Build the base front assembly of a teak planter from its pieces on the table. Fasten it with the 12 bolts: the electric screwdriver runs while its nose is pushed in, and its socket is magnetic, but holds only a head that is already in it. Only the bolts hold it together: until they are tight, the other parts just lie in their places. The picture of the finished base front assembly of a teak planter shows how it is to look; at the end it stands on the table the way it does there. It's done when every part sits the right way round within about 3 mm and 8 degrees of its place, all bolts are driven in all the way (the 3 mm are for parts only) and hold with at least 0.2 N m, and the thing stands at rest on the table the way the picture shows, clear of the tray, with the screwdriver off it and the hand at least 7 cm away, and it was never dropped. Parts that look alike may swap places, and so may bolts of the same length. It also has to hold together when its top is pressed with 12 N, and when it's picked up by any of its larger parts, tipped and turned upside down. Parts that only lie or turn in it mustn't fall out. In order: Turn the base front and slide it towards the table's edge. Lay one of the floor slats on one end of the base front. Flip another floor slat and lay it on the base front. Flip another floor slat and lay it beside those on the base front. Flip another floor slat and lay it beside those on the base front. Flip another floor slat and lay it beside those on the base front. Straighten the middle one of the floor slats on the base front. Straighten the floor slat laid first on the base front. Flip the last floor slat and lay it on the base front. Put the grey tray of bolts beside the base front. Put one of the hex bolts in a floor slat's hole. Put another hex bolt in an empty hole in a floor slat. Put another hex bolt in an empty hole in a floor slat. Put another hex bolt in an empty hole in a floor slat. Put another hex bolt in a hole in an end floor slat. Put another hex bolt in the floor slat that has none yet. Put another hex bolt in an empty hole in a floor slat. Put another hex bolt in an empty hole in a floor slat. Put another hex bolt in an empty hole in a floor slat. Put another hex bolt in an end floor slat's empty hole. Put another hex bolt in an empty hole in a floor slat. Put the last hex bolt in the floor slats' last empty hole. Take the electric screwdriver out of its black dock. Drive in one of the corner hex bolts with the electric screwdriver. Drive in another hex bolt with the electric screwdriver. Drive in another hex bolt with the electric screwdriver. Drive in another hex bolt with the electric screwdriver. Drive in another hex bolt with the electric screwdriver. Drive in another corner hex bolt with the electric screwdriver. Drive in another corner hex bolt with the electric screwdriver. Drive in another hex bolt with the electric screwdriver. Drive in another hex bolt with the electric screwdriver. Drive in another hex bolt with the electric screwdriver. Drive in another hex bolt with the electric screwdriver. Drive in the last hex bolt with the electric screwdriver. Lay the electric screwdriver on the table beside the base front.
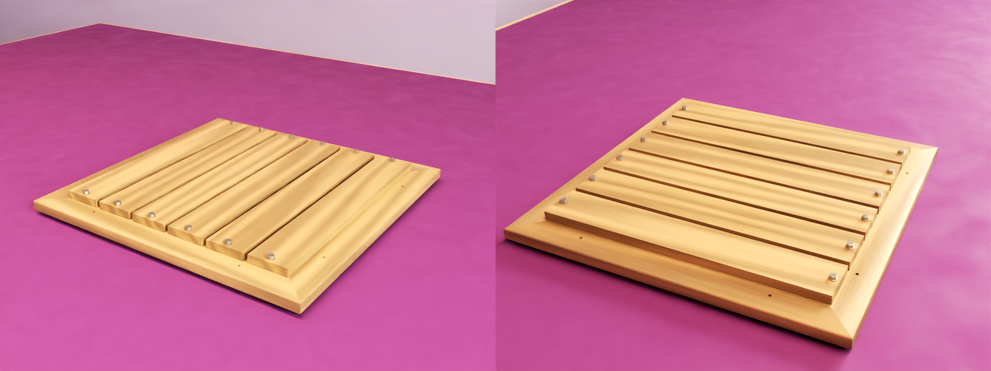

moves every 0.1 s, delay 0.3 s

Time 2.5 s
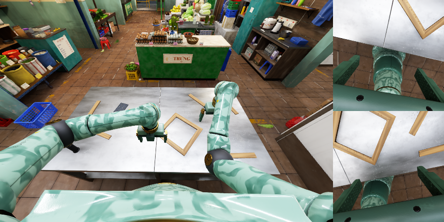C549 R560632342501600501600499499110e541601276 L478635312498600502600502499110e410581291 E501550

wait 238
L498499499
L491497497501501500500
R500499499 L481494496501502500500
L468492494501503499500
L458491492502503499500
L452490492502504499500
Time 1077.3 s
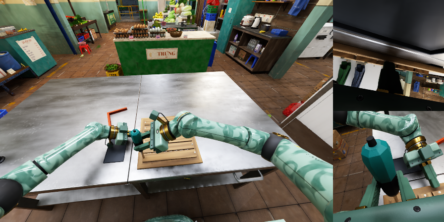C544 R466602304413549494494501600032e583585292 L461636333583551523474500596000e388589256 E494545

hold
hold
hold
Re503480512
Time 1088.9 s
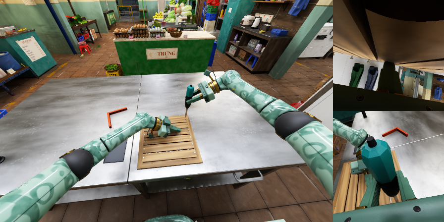C544 R522595365414550494494501600032e591567298 L515634340586551507491500600000e426591278 E494545

hold
hold
hold
hold
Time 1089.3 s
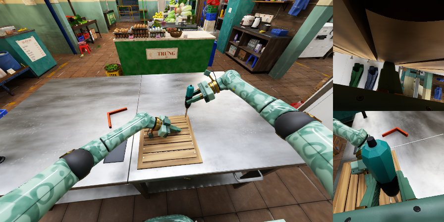C544 R522595365414550494494501600032e591567298 L515634340586551507491500600000e426591278 E494545

hold
hold
R500501499
R500503499
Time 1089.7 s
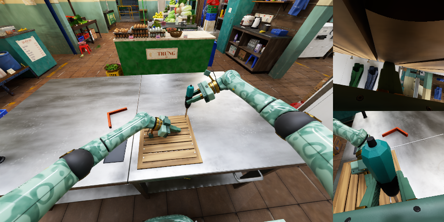C544 R522595365414550494494501600032e591567298 L515634340586551507491500600000e426591278 E494545

R500505498
R500505498
R500506498
R500506499
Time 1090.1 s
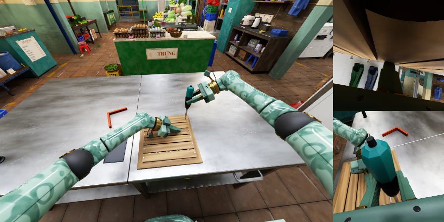C544 R522597365414550494494501600032e591567298 L515634340586551507491500600000e426591278 E494545

R500506500
R501507500
hold
R500504499
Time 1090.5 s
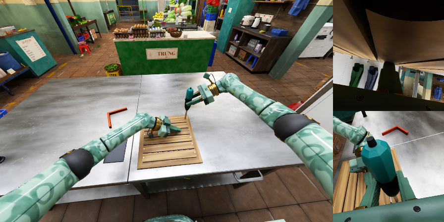C544 R522599364413549495494501600032e591568297 L515634340586551507491500600000e426591278 E494545

R500504499
R500505499
hold
R499505499
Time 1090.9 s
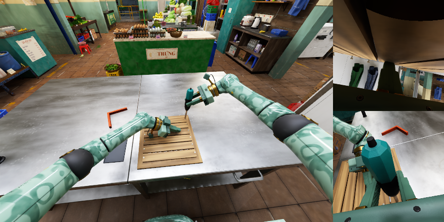C544 R522600365413549495494500600032e591569298 L515634340586551507491500600000e426591278 E494545

R500505499
R501504499
R501504499
R501505500
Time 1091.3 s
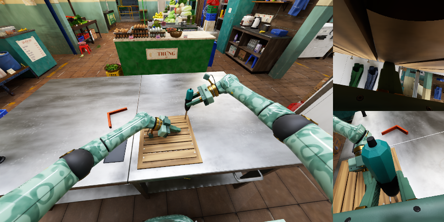C544 R522600365413550495494501600032e591569298 L515634340586551507491500600000e426591278 E494545

hold
R500505499
R500505499
hold
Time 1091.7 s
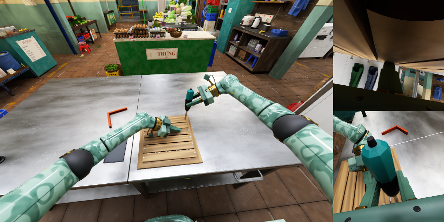C544 R522600365413549495494501600032e590569298 L515634340586551507491500600000e426591278 E494545

hold
R500506499
hold
hold
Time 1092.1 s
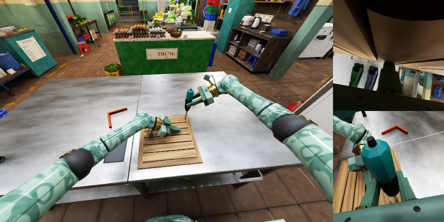C544 R522601365413549495494501600032e590569298 L515634340586551507491500600000e426591278 E494545

hold
hold
hold
R501506500
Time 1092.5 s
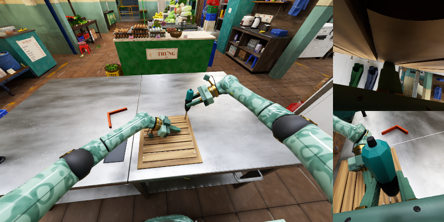C544 R522601365413549495494500600032e590570298 L515634340586551507491500600000e426591279 E494545

hold
hold
hold
hold
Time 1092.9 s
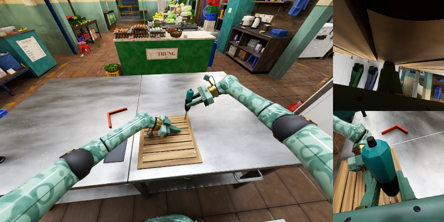C544 R522601365413549495494501600032e590570298 L515634340586551508491500600000e426591279 E494545

hold
R500506499
hold
hold
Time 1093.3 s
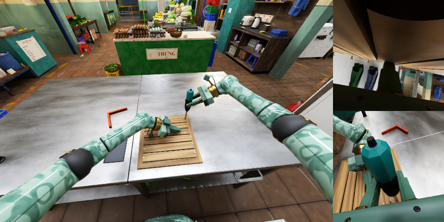C544 R522601365413549495494501600032e590570298 L515634340586551507491500600000e426591279 E494545

hold
hold
hold
hold
